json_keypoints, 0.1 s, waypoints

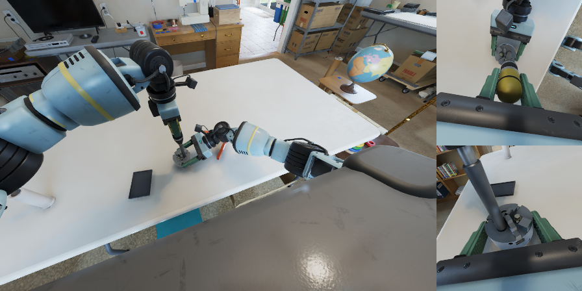R 538 5 44, -4 93 -38, 100 5 0, 75. L 530 -6 226, -1 -1 -100, -100 -5 1, 35. Base. Head -20 53. Camera 167 -25 577, 57 -21 -80, -34 -94 0
{"right": {"points": [543.1, -106.5, 89.1, 490.2, 2.3, 44.0, 585.4, 6.9, 44.2]}, "left": {"points": [530.5, -5.4, 345.9, 502.2, -7.6, 226.1, 557.3, -5.0, 225.7]}, "base": [0.0, 0.0, 0.000], "head": [-0.349, 0.926]}

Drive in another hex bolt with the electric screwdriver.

{"right": {"points": [544.0, -107.2, 90.4, 495.6, 1.4, 44.7, 580.8, 6.1, 45.3]}, "left": {"points": [530.0, -4.5, 343.5, 519.1, -7.0, 223.5, 540.3, -6.0, 223.5]}, "base": [0.0, -0.4, 0.000], "head": [-0.342, 0.927]}
